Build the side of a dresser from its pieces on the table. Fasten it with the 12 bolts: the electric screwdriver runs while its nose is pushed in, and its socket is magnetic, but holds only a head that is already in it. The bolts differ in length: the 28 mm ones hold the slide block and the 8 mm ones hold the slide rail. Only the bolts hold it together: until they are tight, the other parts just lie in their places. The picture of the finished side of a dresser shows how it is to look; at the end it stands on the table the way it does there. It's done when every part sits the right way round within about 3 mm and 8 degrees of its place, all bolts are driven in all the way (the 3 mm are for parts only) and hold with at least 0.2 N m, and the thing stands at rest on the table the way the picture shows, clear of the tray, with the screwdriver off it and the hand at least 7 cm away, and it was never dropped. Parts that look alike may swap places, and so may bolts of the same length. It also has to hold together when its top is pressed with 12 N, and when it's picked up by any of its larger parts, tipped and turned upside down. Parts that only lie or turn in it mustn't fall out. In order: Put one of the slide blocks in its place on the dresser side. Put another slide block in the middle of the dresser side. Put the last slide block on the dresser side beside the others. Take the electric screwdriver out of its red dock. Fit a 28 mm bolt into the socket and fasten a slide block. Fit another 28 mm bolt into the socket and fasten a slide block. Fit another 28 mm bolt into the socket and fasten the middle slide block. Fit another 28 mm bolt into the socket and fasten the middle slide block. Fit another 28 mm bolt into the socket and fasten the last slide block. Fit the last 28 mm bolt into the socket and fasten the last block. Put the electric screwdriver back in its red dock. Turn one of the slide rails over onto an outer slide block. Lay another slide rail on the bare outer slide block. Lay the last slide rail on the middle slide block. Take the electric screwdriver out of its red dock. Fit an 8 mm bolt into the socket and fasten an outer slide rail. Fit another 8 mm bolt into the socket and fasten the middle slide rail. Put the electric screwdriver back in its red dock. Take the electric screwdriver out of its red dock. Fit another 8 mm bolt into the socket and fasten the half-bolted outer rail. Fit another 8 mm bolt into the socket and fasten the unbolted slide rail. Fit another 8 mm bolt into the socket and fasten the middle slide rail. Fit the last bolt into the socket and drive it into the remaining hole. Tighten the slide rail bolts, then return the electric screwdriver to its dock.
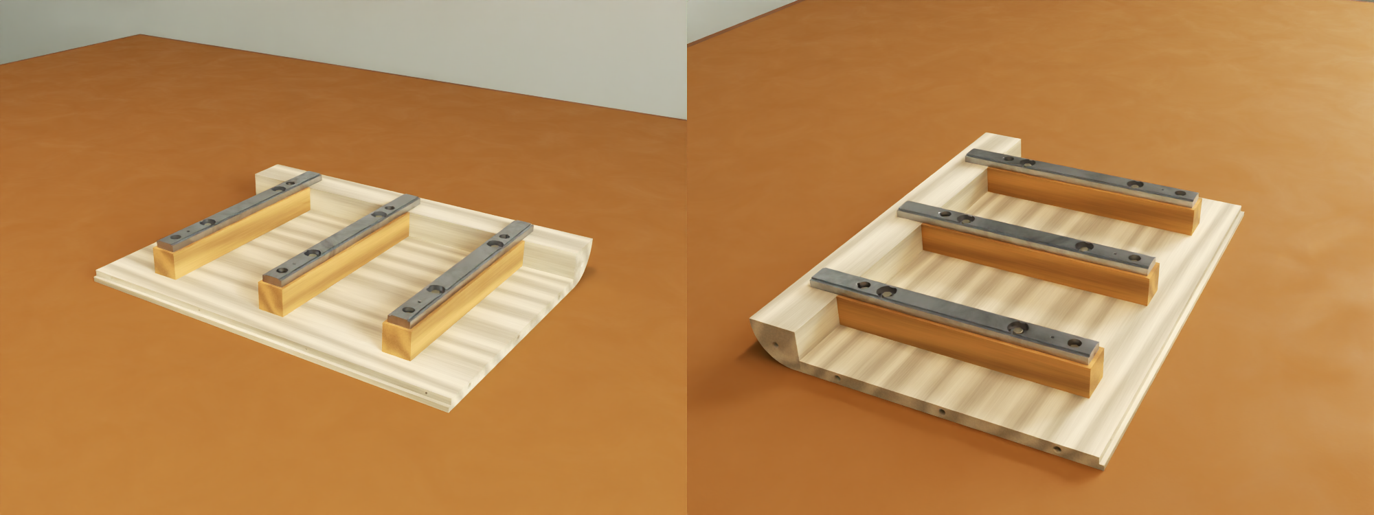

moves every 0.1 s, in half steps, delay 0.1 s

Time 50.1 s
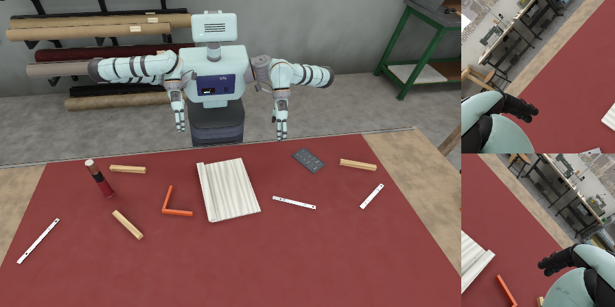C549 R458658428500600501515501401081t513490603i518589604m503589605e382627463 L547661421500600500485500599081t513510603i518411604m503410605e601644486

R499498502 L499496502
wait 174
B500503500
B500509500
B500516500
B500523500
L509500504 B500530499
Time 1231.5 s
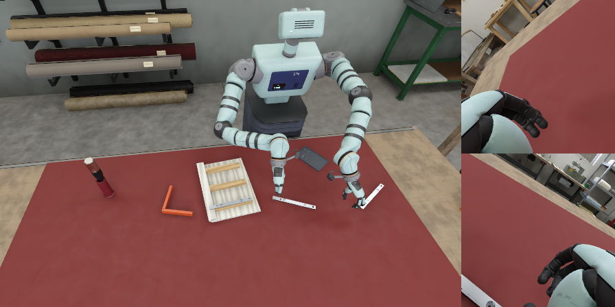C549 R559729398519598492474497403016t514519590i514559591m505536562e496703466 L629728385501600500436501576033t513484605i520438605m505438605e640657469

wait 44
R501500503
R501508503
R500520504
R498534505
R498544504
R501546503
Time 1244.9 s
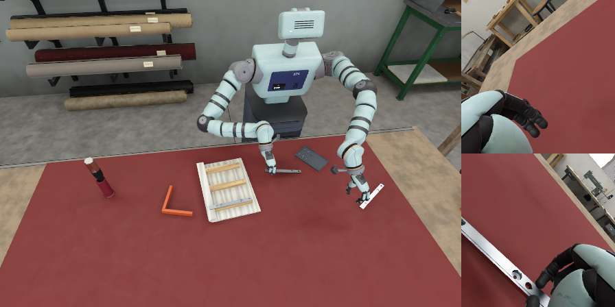C549 R552739431500600497526497403005t514528590i515552591m505538553e475705480 L630718385501600500436501577033t513484605i520438605m505438605e642650470

hold
hold
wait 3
L499498506503502499500
L491504511507508499500
L479510521515516496500
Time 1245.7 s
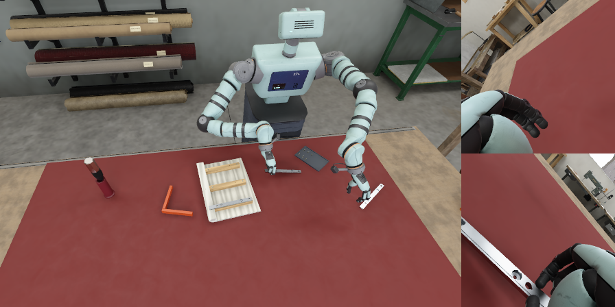C549 R552739431500600497526497403005t514528590i515552591m505538553e475705480 L629717385501600501436500577033t513484605i520438605m505438605e642649470

L465516533525528494500
L452520542536540494500
L443522553543552493500
L434520564550564496500
L430518574555576499500e480540495
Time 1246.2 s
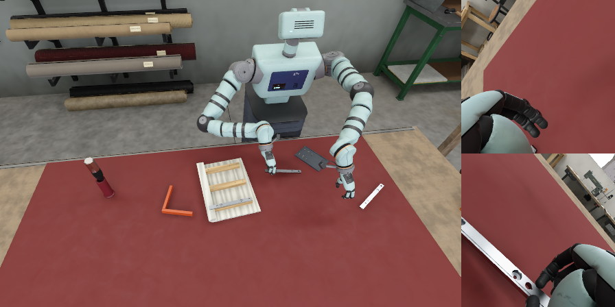C549 R552739431500600497526497403005t514528590i515552591m505538553e475705480 L619722395511596525462481591033t513484605i520438605m505438605e640652469

L427512579557590504500
L428504582557600510500
L431496581555610518500
L435490576551620527500
L442486570546624538500e475548502
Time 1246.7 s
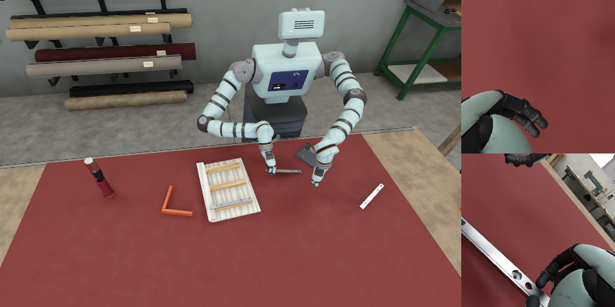C549 R552739431500600497526497403005t514528590i515552591m505538553e475705480 L600725417543577547541437566033t513484605i520438605m505438605e635661469

L448482562540626549500
L453480551530624555500
L457482542521620560500
L460484535515610564500
L463484527510600566500
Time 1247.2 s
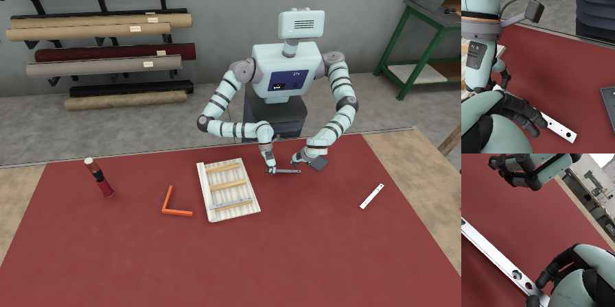C549 R552739431500600497526497403005t514528590i515552591m505538553e475705480 L586721431544589513585463461033t513484605i520438605m505438605e631671469

L469486521502588563500
L474488519498574558500
Rt501508496 L478488514497558551500
L484490510497544540500
L490492508496530529500
